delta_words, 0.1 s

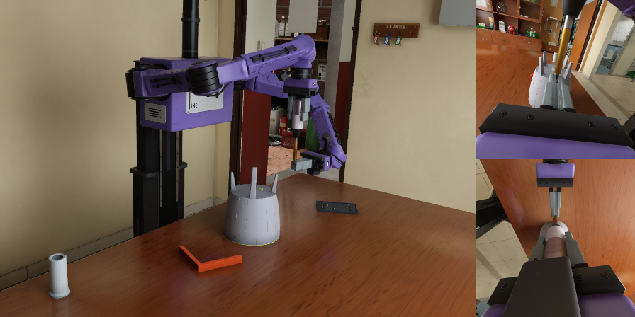R 202 257 1530, 0 100 0, 80 0 -60, 35. L 209 424 1537, -74 -1 -67, -67 0 74, 3. Base. Camera 619, 1 26 97, 100 -4 0

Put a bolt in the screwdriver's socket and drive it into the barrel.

R down 1 away 1 close 10 L up 1 away 1 tipaway 0 open 3
